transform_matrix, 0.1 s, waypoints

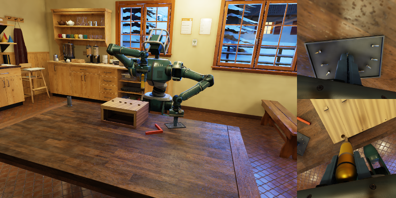R 317 -28 1091, 0 0 -100, -21 -98 0, 31. L 387 285 775, 0 0 -100, 25 -97 0, 2. Base. Camera 1799 502 1369, -92 -29 -27, -32 95 5
right matrix: 0.977 -0.215 0.002 0.317 -0.215 -0.977 -0.001 -0.028 0.002 0.001 -1.000 1.091; gripper: 0.031
left matrix: 0.969 0.245 0.001 0.387 0.245 -0.969 0.001 0.285 0.001 -0.001 -1.000 0.775; gripper: 0.002
base: 0.000 0.000 0.000

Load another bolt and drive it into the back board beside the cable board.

right matrix: 0.977 -0.213 0.000 0.317 -0.213 -0.977 0.007 -0.031 -0.001 -0.006 -1.000 1.093; gripper: 0.000
left matrix: 0.969 0.245 0.001 0.387 0.245 -0.969 0.000 0.285 0.001 0.000 -1.000 0.773; gripper: 0.000
